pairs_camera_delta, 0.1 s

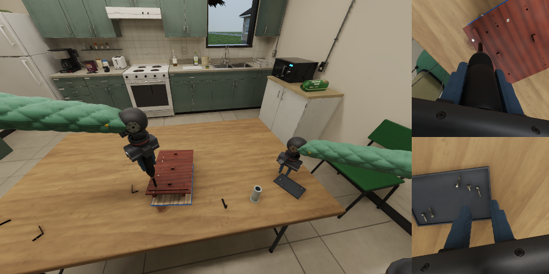R 454 210 840, 0 80 59, -69 -43 58, 26. L -238 115 594, 0 80 60, 65 -45 61, 36. Base. Camera 1492, 0 -80 -60

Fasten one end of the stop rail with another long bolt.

R: position x=+0 y=+6 z=+4 rotation rx=+0.0 ry=+0.3 rz=+0.2 | L: position x=+0 y=+3 z=+2 grip=-36 | base forward=+0 left=+0 turn_left=+0.0
